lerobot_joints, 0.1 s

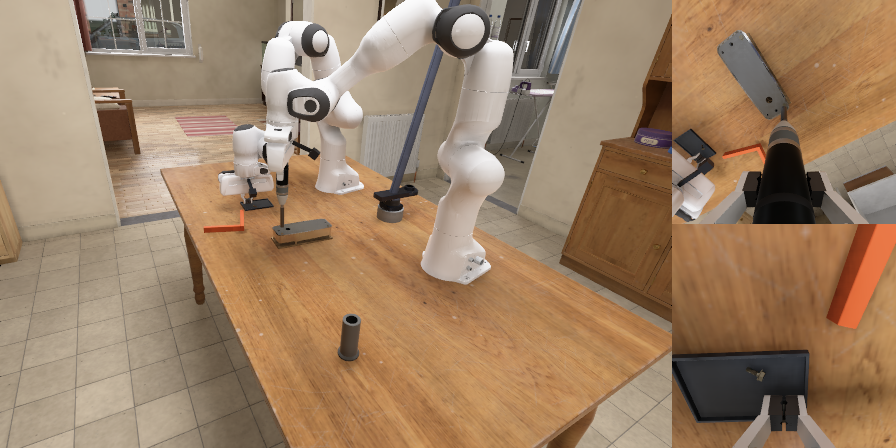R joints 16 20 -5 151 15 9 -87, 468 -298 27, 0 1 -100, 100 -9 0, 3. L joints 23 0 15 131 0 49 -176, 465 40 251, 0 0 -100, 56 83 0, 37. Camera 879 1028 630, -47 -76 -45, -87 50 6
{"right_j1.pos": 16.1, "right_j2.pos": 20.5, "right_j3.pos": -4.6, "right_j4.pos": 151.1, "right_j5.pos": 14.6, "right_j6.pos": 8.6, "right_j7.pos": -87.5, "right_grip.pos": 3, "left_j1.pos": 23.4, "left_j2.pos": 0.4, "left_j3.pos": 14.8, "left_j4.pos": 130.8, "left_j5.pos": 0.1, "left_j6.pos": 48.9, "left_j7.pos": -176.1, "left_grip.pos": 46}

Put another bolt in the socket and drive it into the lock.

{"right_j1.pos": 13.6, "right_j2.pos": 15.8, "right_j3.pos": -1.2, "right_j4.pos": 152.4, "right_j5.pos": 20.0, "right_j6.pos": 12.1, "right_j7.pos": -84.5, "right_grip.pos": 0, "left_j1.pos": 23.4, "left_j2.pos": 0.3, "left_j3.pos": 14.8, "left_j4.pos": 130.7, "left_j5.pos": 0.1, "left_j6.pos": 49.0, "left_j7.pos": -176.1, "left_grip.pos": 34}
